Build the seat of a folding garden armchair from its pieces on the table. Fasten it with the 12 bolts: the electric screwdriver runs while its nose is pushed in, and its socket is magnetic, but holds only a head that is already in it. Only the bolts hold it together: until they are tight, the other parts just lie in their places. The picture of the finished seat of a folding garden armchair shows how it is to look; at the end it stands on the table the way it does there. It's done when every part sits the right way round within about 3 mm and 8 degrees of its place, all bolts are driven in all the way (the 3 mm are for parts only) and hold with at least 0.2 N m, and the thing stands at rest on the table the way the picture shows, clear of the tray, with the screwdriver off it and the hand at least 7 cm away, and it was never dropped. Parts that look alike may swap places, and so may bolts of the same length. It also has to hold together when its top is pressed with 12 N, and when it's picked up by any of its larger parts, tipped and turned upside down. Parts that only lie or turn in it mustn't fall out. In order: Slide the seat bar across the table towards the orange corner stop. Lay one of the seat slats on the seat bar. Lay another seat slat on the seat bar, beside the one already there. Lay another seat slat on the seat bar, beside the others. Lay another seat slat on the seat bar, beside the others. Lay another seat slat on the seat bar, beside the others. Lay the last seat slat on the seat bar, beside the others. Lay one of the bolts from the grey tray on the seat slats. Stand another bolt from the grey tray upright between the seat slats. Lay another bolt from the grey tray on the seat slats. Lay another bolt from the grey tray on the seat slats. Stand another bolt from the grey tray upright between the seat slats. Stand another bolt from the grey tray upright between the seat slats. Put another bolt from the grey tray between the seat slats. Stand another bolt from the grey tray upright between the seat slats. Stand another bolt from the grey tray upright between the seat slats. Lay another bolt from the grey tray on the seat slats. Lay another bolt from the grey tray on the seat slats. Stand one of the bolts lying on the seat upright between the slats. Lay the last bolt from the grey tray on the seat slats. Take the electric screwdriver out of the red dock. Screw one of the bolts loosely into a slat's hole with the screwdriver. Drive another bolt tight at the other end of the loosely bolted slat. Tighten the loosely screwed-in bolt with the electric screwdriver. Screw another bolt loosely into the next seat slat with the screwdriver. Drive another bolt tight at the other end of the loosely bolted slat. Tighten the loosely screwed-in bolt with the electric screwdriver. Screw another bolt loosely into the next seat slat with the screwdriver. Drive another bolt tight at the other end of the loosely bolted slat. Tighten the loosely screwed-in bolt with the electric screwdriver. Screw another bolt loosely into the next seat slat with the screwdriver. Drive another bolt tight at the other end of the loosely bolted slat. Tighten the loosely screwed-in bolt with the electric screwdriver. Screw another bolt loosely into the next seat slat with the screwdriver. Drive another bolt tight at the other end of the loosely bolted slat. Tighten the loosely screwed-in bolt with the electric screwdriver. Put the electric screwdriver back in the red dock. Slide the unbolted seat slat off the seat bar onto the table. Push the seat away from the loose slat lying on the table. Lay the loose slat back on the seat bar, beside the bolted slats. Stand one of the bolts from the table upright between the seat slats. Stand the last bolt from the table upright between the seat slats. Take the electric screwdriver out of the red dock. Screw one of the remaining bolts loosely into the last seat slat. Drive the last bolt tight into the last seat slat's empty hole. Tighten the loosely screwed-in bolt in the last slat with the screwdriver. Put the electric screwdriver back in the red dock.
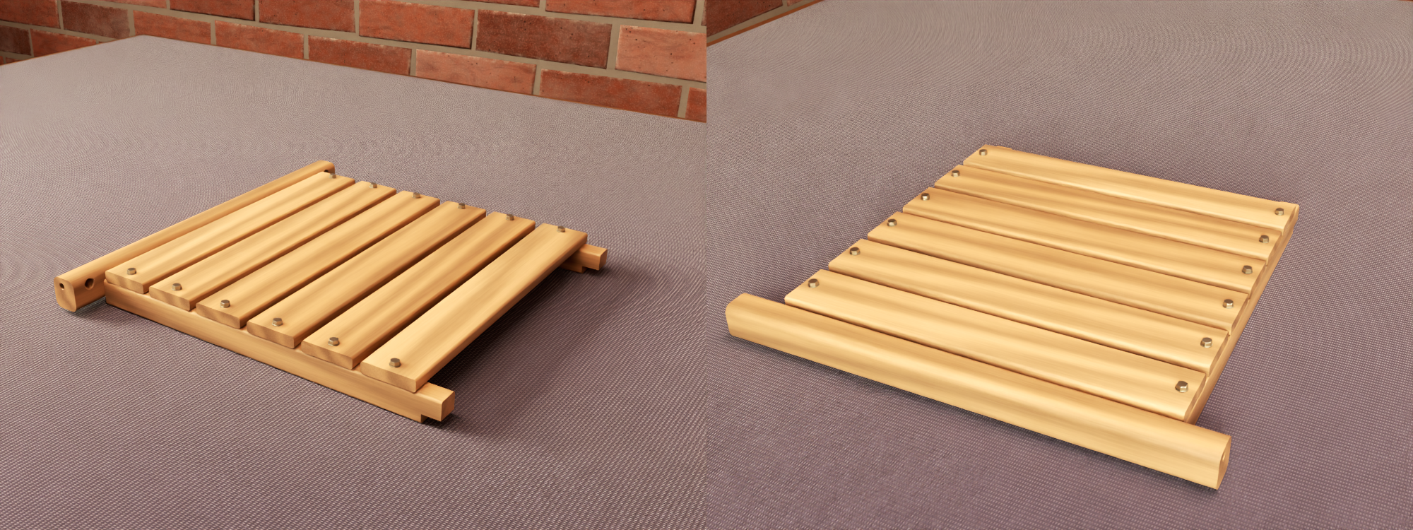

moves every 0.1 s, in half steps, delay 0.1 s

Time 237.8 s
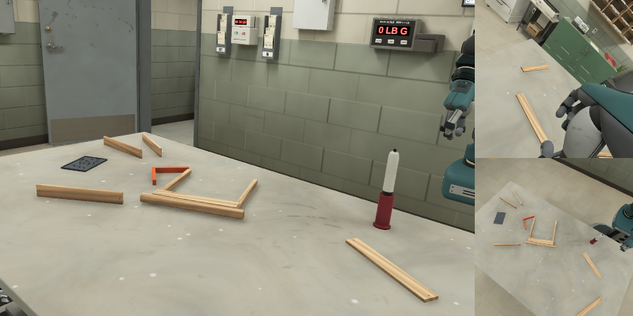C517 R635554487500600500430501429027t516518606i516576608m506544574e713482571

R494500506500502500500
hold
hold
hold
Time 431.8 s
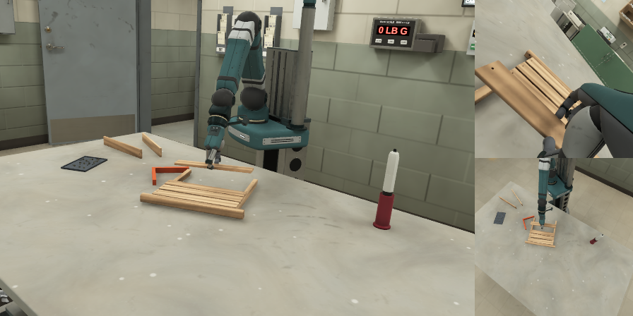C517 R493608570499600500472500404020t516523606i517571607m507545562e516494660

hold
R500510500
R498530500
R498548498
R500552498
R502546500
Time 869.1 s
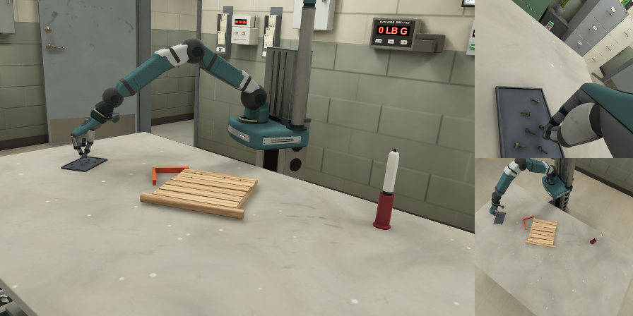C517 R372617617500600500411500454000t515544624i517551625m506544565e464522669

R498498468508484504500
R498496476506488504500
hold
hold
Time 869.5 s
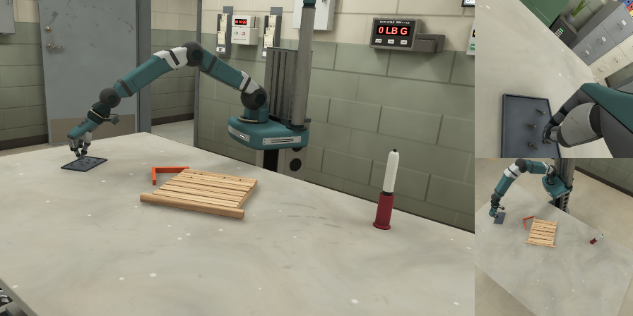C517 R371617611497600505417500445000t515544624i517551625m506544565e464524666

R502500500500500500500
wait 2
Ri501495498
Rt501499500i500504501
Rt500483503i498519503m500500502
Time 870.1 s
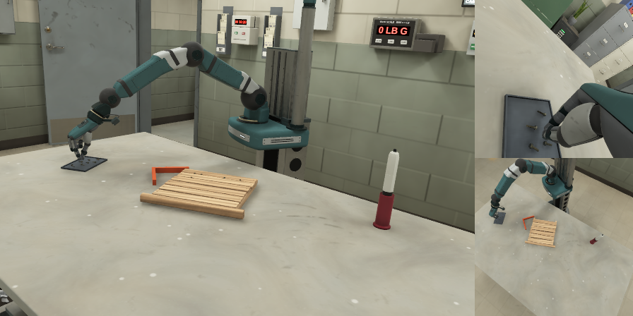C517 R371617611497600506417500444000t515544624i517551625m506544565e464525665

Rt499467503i497543501m500500506
Rt500455500i498545498m500500505
Rt502466498i500531497
Rt501474496i501517496m500500505
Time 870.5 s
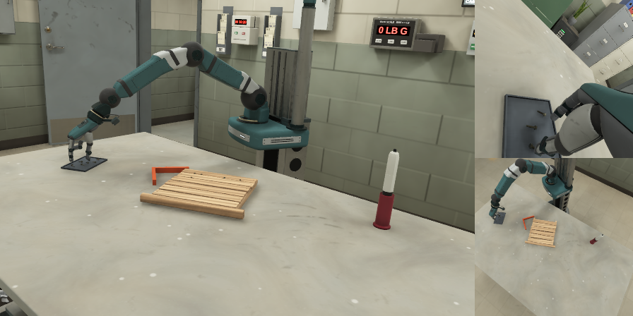C517 R371617611497600506417500444036t514515628i514588627m506544569e464525665

Rt500485497
hold
hold
Rt500506501i500494500
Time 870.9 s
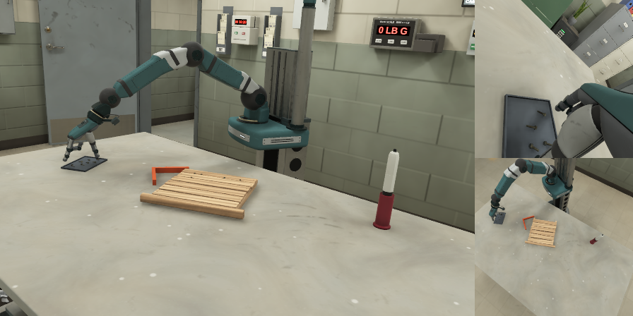C517 R371617611497600506417500444069t515489623i515601625m506544574e464525665

Rt500511501i500489500
R498498502t500515500
Rt500512496i500490491
Rt500511490i501488483
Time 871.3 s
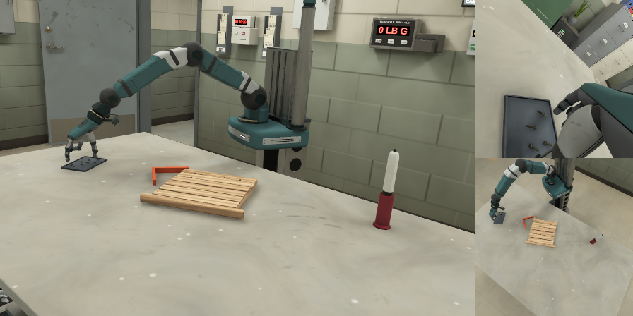C517 R371617611497600506417500444054t515499624i515591625m506544574e464525666

Rt500512484i501490484
Rt501511491i500498499
Rt500513497i501490498m500500498
Rt501519496i503481491m500500497
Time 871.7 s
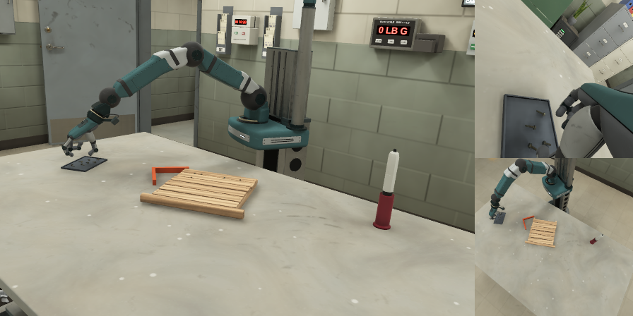C517 R371617611497600506417500444032t516515611i516579611m506544574e464525666

Rt502523492i505476484m500500497
Rt502519487i503485489m500500497
Rt499485499i497517505m500500502
hold
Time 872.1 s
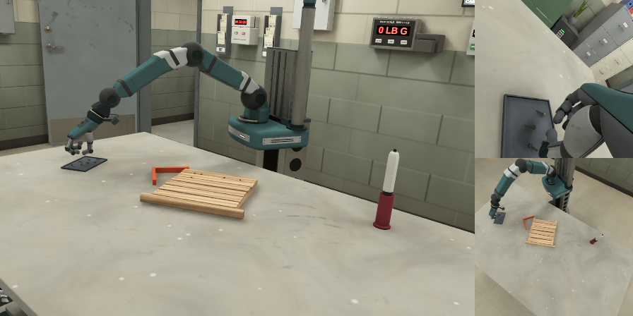C517 R371617611497600506417500444000t517538604i520556599m507544571e464525666

hold
Rm500500502
Ri500501500
hold
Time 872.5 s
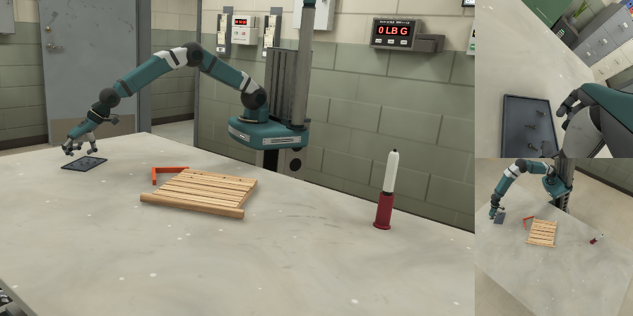C517 R371617611497600506417500444029t516517607i516578608m506544574e464525666

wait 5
R500502500t501505499i501495500
R500504500t501508498i501494498m500500498
R502508500t501514496i502488496m500500497
R502508500t502519494i503483493m500500497
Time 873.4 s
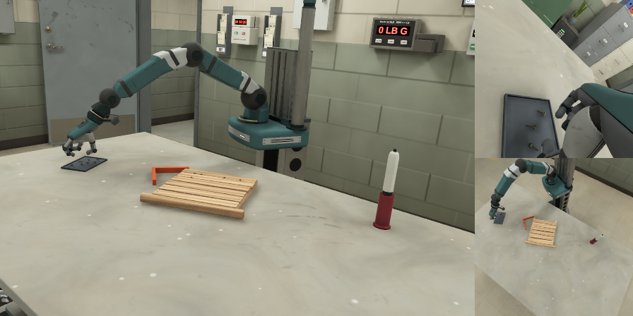C517 R371617611497600506417500444022t517522606i517573607m507544574e464525666

R502510500t502517494i503485494m500500497
R500510502t502515495i502487496m500500497
R500510502t501509498i500493499m500500497
R500508500t501507499i500494500m500500497
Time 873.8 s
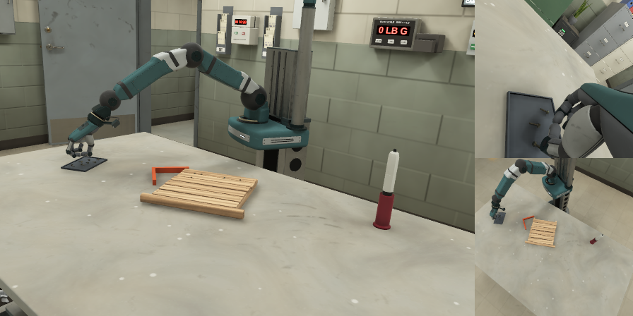C517 R371619611497600506417500444000t519541600i520555600m507544570e463525665

R500506500t501510497i501491499m500500497
R500504500t502512494i502489496m500500497
Rt502514492i502487494m500500497
Rt499493503i499503504m500500505
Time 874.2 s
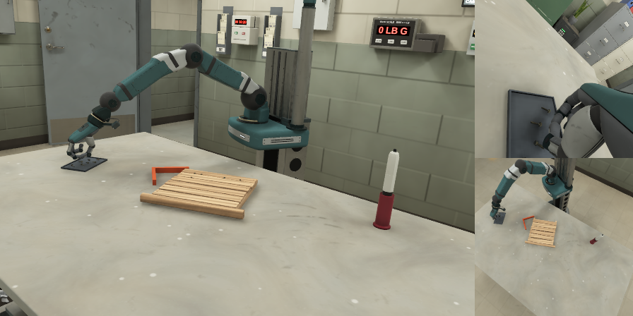C517 R371621611497600506417500444000t518543603i519554604m507544565e463526665

hold
Rm500500506
hold
Ri500501500m500500502
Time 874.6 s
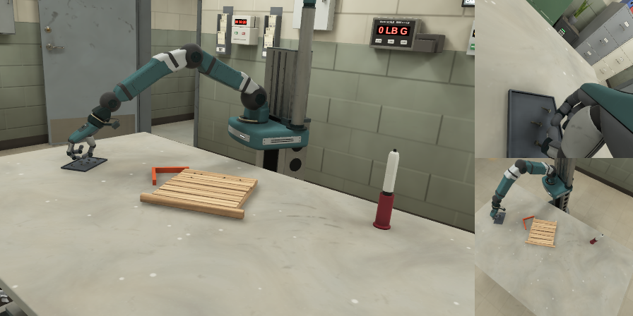C517 R371621611497600506417500444000t517537606i518557608m507544572e463526665

Rm499500502
hold
Rm500500502
Rm500500501
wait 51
R502502496
R510510486500498502500
R514516480498496504500
